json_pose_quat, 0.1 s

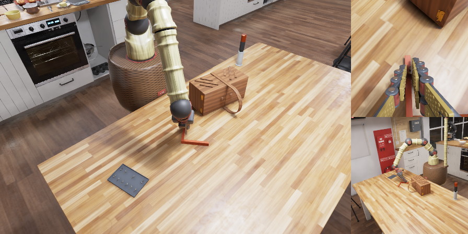R 515 -111 804, -34 43 -84, 78 63 0, 10. Base. Camera 1090 -685 1587, -55 49 -67, 68 73 -2
{"arm": {"position": [0.515, -0.111, 0.804], "rotation": [0.258, -0.414, -0.864, -0.123], "gripper": 0.010}, "base": [0.000, 0.000, 0.000]}

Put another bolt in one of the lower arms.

{"arm": {"position": [0.517, -0.114, 0.801], "rotation": [0.334, -0.401, -0.838, -0.159]}}
